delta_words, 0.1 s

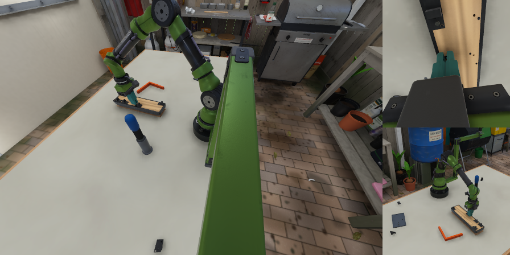R -322 474 561, 7 100 -2, 32 0 95, 5. Camera 540, 0 78 62, 100 0 0

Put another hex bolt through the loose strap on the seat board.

R left 1 up 1 near 2 close 5
